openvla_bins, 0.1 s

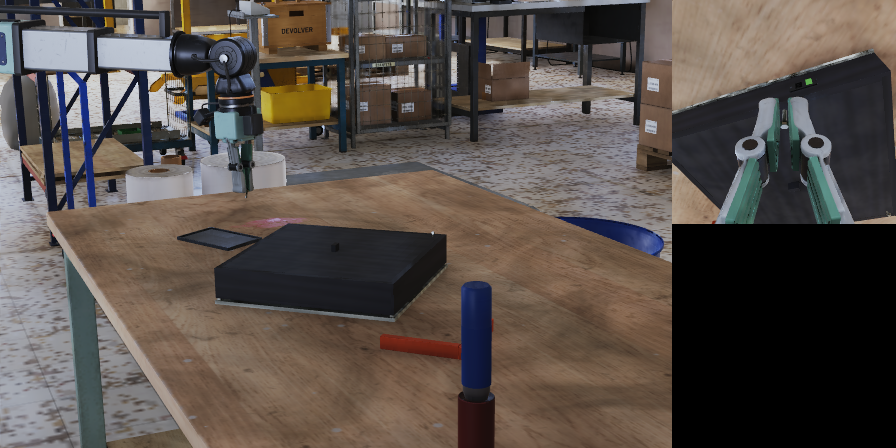R -169 -73 2025, 6 98 20, 62 -19 76, 6. Base. Camera 583, -2 -97 -25

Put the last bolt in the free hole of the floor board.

129 130 121 125 141 130 1 128 128 128
